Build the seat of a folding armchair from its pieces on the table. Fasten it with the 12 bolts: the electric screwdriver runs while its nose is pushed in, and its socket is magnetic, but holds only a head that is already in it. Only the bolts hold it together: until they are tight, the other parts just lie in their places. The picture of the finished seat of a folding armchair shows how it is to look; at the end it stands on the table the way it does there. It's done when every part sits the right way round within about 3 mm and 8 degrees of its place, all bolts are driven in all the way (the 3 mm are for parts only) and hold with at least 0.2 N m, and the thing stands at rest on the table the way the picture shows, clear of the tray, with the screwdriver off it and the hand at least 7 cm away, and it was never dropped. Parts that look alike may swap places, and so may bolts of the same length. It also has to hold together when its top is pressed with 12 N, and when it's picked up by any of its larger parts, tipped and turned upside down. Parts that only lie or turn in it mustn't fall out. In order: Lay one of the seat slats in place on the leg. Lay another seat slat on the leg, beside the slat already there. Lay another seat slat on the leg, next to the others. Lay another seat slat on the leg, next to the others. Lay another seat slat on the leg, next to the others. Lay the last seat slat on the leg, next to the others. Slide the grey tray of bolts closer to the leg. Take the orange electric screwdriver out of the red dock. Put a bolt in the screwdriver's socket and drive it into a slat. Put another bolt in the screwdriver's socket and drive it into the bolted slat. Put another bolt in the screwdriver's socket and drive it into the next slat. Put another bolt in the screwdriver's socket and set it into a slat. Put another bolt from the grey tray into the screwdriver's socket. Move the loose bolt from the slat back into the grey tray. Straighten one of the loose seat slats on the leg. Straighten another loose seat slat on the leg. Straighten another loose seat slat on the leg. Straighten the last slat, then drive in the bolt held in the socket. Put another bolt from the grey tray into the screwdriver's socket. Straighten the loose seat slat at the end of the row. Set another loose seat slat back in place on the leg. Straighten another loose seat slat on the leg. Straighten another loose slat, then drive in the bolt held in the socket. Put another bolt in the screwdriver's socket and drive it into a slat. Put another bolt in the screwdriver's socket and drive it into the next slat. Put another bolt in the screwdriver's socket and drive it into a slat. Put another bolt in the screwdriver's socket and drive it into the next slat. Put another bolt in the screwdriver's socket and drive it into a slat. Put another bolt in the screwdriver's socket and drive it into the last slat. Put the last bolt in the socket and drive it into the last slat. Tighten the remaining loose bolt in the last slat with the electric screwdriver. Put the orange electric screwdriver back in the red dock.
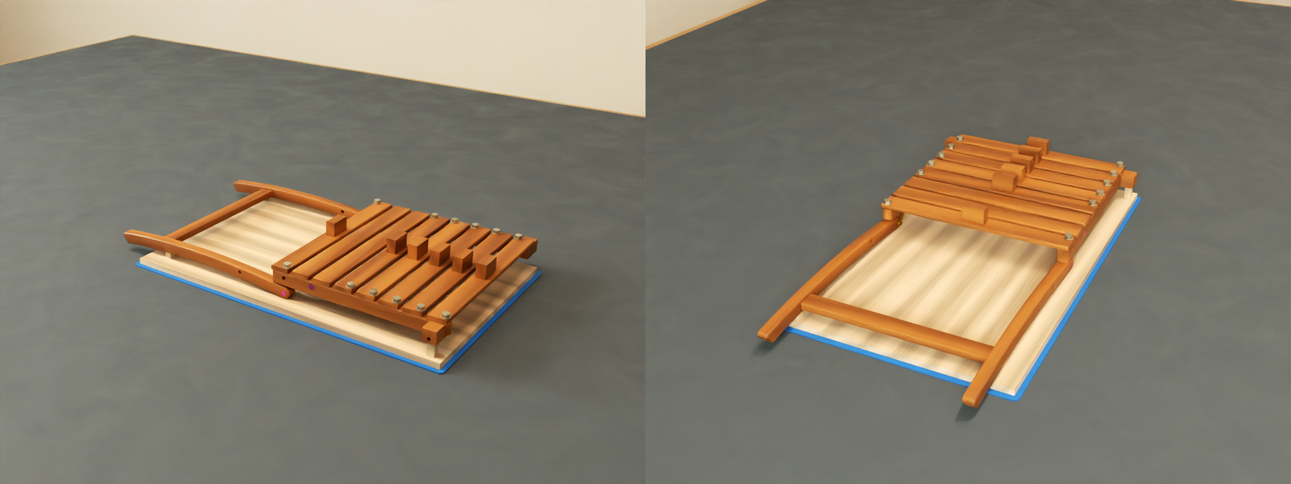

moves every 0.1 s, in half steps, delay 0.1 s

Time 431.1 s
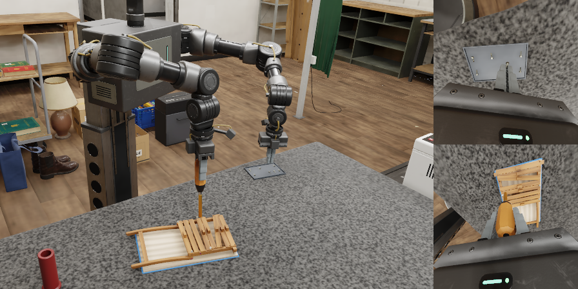C527 R496654514500600500530500404031e445560490 L565694615499600507600500504002e559596663

L476490477512572497500
R500496502 L480488478513572495500
L482488478511570493500e485474452
Re500496502 L482490478511570493500
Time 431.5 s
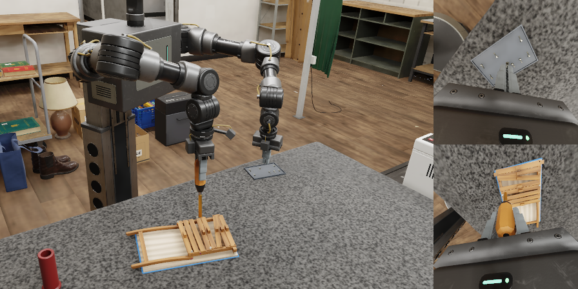C527 R496654514500600500530500404031e445560490 L560692610509599515587500450002e556591649

L482488478509570491500
L483488474507570491500
L481494474507570491500
L481490470505570488500
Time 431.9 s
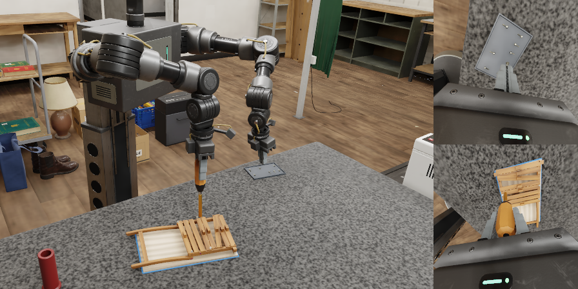C527 R495654514500600500530500404031e445559490 L556690605522597513552500415002e552586642

L479488470503570488500
L479490470503570486500
L479490470501570486500
L481490468499570488500
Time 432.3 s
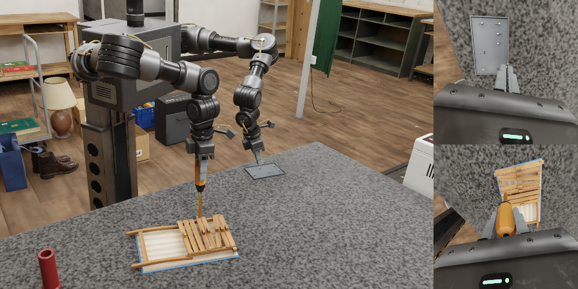C527 R496654514500600500530500404031e445559490 L552688599534594502506500400002e550583638

L481488468497570490500e510500519
L479488470495570487500
L479488470493570487500
L477490466491570487500
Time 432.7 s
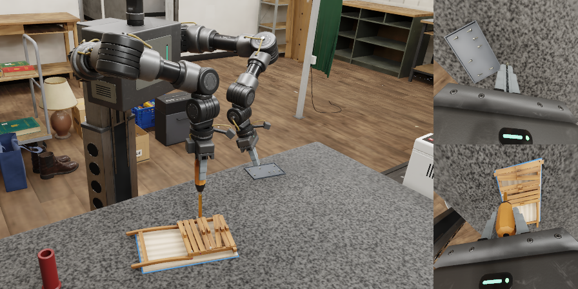C527 R496654514500600500530500404031e446559490 L548686592538591482458500409002e552583641

L474490461487570487500
L468492459483570484500e529538569
L462494456478568484500
L458494454473566485500
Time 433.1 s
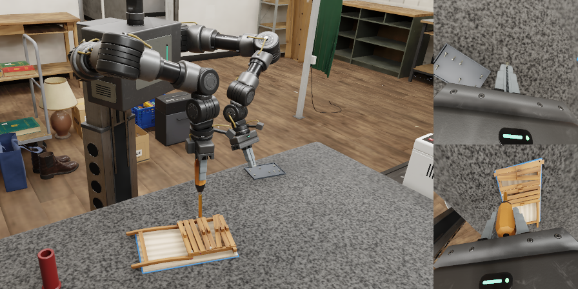C527 R495654514500600500530500404031e446559490 L543684584533584457420500439002e557588653

L455492449467564487500
L451488445461562488500e513590594
L447488442455558489500
L444488440448554493500
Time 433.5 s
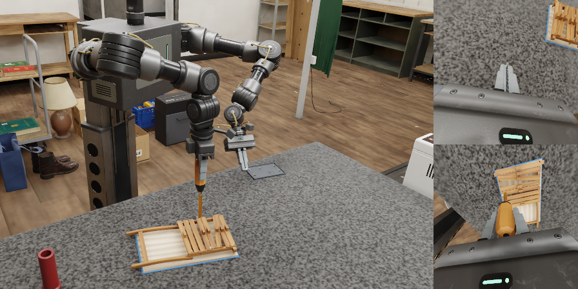C527 R495654514500600500530500404031e445559490 L533683573515569429402499478002e559603668

L442488438444550498500
L438492437443550502500
L439492444447548507500
L445492450453544509500
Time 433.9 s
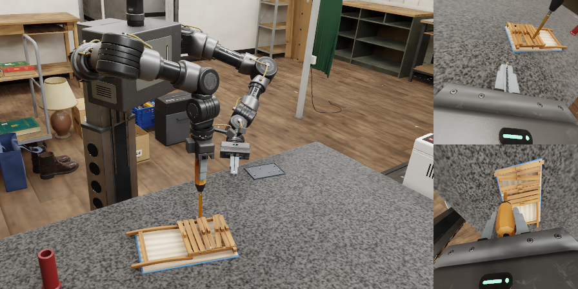C527 R496654515500600500530500404031e445559490 L524681563492544410400500509002e556617671

L455492463463534510500
L470496477475522508500
L483498488485512505500
L492498495
